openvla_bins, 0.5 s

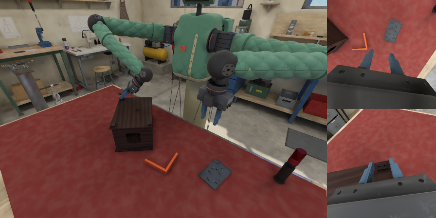R -268 -91 959, -77 56 31, -7 -56 83, 43. L 179 37 574, -1 83 56, 70 41 -59, 44. Base. Camera 1434, 1 -83 -56

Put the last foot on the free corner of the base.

101 86 181 111 166 109 110 128 127 128 128 128 128 101 128 128 128
